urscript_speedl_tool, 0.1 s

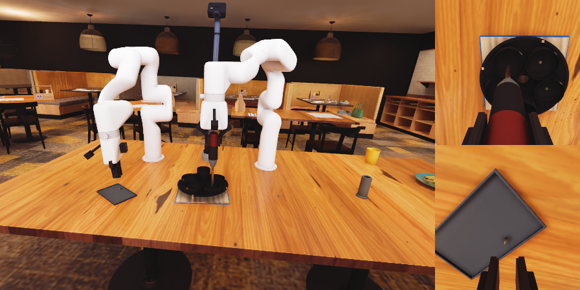R -405 401 840, 9 100 0, -17 2 99, 15. L -5 238 815, 2 100 4, -100 2 -3, 37. Camera 488, 1 30 95, 100 -4 0

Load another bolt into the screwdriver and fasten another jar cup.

speedl(in_tool([0.028, -0.003, 0.083, -0.09, 0.18, -0.83]), a=5) # right
rq_move(211) # right
speedl(in_tool([0.000, 0.000, 0.000, 0.00, 0.00, 0.00]), a=5) # left
rq_move(255) # left
